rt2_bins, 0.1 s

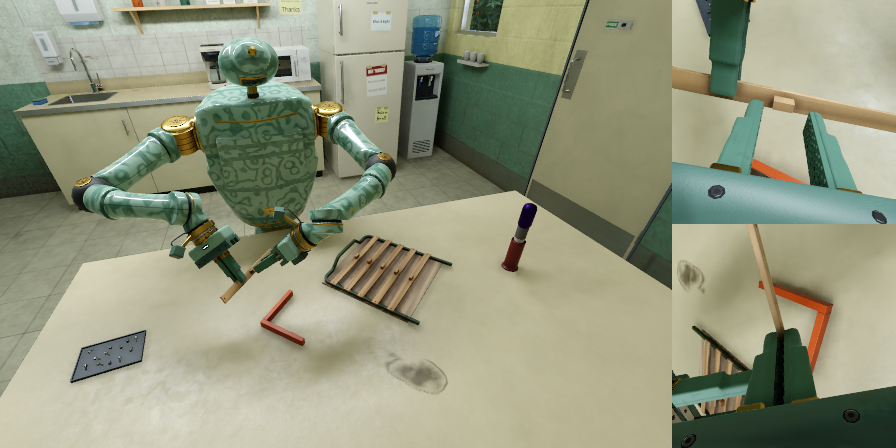R 574 -109 157, 45 45 -77, -20 -79 -58, 3. L 541 -49 160, -19 -79 -59, -87 42 -28, 34. Base. Camera 1198 -11 692, -81 19 -55, 25 97 -3

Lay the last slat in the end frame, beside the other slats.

0 128 128 128 128 128 128 245 127 123 125 128 129 128 176 128 128 128
